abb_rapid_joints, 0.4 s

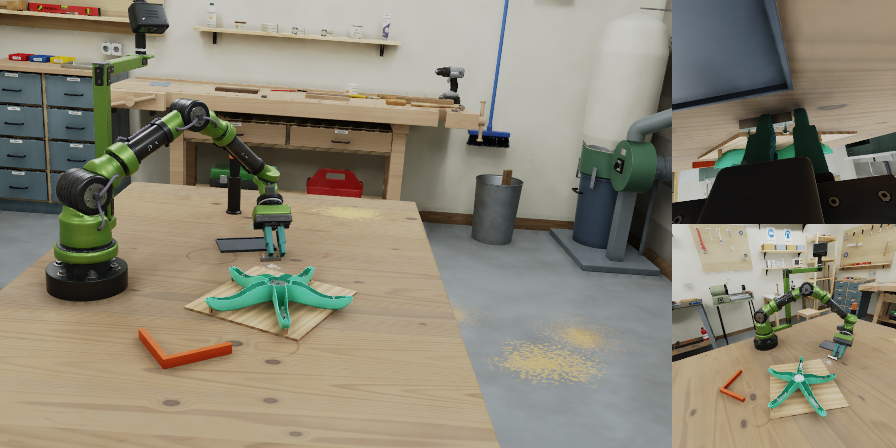R joints -51 58 -3 74 -63 93 -70, 390 257 20, 22 -67 -71, 95 31 0, 20. Camera 527 -1404 626, 1 95 -30, 100 2 7
MoveAbsJ [-51.4,57.6,-3.1,73.6,-62.8,92.9,-69.8], vmax, fine, tool0;
g_MoveTo 20.1;

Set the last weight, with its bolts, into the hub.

MoveAbsJ [-51.4,57.5,-3.1,73.7,-62.8,93.0,-70.0], vmax, fine, tool0;
g_MoveTo 12.1;
